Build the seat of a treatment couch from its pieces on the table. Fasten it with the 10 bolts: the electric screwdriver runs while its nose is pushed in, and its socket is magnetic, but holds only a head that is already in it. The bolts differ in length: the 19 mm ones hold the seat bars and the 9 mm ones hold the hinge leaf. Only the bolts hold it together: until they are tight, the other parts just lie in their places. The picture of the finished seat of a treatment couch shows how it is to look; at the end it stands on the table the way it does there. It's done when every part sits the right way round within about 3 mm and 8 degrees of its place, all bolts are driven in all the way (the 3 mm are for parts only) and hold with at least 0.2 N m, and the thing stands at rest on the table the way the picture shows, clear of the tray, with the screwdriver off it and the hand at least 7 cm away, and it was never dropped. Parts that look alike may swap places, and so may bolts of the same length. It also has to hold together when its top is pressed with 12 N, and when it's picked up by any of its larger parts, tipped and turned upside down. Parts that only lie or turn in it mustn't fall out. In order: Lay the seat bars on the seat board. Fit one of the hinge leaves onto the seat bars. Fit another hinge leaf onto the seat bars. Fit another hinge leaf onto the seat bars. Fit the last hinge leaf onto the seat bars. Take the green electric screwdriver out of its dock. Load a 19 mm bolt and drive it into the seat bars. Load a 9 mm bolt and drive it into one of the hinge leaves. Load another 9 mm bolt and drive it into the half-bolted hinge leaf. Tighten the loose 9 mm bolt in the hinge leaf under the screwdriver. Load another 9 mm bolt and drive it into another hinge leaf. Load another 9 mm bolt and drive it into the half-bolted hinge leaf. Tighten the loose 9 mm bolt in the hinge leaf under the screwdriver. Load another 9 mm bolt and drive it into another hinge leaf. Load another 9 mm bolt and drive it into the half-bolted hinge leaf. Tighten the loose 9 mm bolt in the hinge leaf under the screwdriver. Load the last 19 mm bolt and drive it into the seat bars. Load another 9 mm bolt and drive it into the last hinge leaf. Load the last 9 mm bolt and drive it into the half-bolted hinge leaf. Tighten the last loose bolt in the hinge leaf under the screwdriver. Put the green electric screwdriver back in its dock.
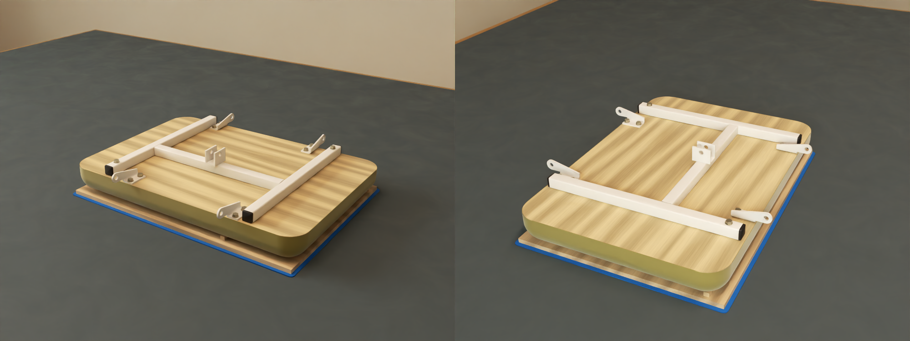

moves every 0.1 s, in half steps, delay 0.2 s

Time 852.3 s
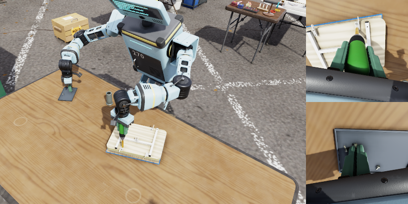C541 R370771583500600500524500403003e381704658 L477729454499600501417499556033e548675485

hold
hold
hold
hold
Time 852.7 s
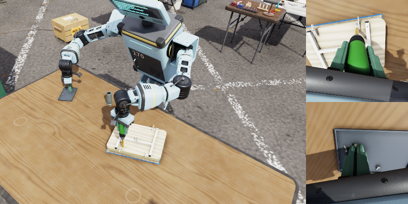C541 R370771583500600500524500403003e381704658 L477729454499600501417499556033e548675485

hold
hold
hold
hold
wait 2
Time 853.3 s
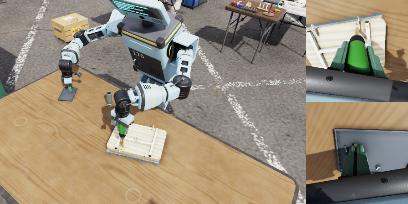C541 R370771583500600500524500403003e381704658 L477729454499600501417499556033e548675485

hold
hold
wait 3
R500496500
R500488500
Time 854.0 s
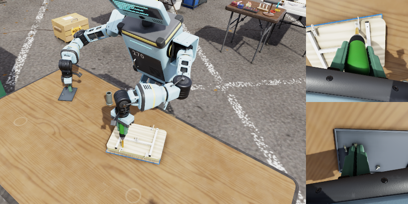C541 R370771583500600500524500403003e381704658 L477729454499600501417499556033e548675485

R507470494500500496500 L500502500
R516454488498504490500 L497504501
R536446474493508482500 L496506500
R557446460492512470500 L498508499
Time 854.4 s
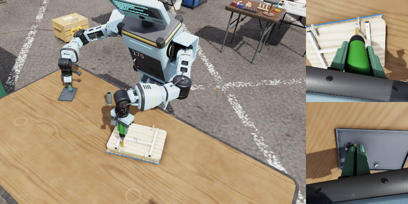C541 R372765581504600499523498403003e381702658 L477729454500600501417500556033e548675485

R572452447489516460500 L498508499
R578462438489518456500 L498510499
R582478434491518452500 L498510499
R585490433491518448500
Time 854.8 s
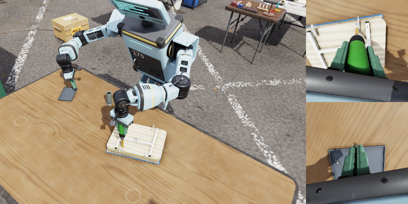C541 R384755573526596491512487402003e380704655 L477729454501600501417500556033e547675485

R587492434491518446500
R585488433493518447500e520540461 L500508500
R583484432495516447500
R584480430498514446500 L500510500
